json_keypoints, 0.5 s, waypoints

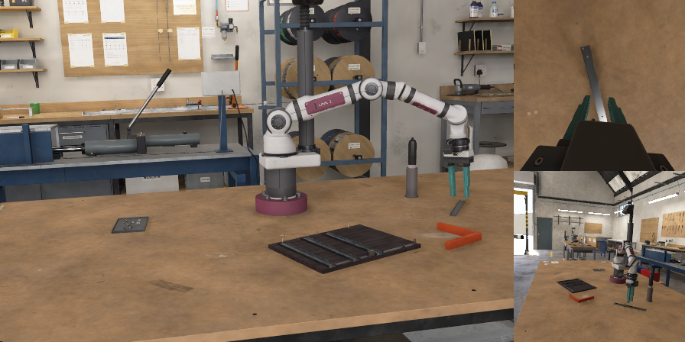R 156 545 49, 4 5 -100, 83 55 6, 33. Camera 1698 -378 447, -97 17 -18, 18 98 -3
{"arm": {"points": [150.7, 538.6, 169.1, 133.5, 530.4, 47.7, 177.6, 559.6, 51.1]}}

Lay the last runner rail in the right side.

{"arm": {"points": [153.8, 542.3, 154.6, 137.6, 521.8, 34.5, 170.5, 563.4, 34.7]}}
